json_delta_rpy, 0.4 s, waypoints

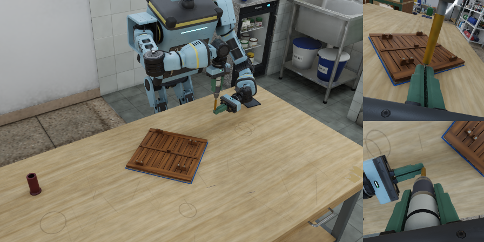R 450 -72 268, 1 0 -100, 2 -100 0, 31. L 451 -61 126, 5 -99 -16, -100 -5 0, 2. Base. Camera 1628 -1096 1143, -67 47 -57, 56 83 3

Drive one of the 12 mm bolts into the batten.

{"right": {"position": {"x": -1.7, "y": 1.1, "z": -6.0}, "rotation": {"roll": 0.2, "pitch": -0.6, "yaw": 0.0}, "grip": 0.01}, "left": {"position": {"x": -0.8, "y": -1.2, "z": 2.5}, "rotation": {"roll": 0.3, "pitch": 0.1, "yaw": 0.1}, "grip": 0.00}, "base": {"forward": 0.0, "left": 0.4, "turn_left": 0.0}}
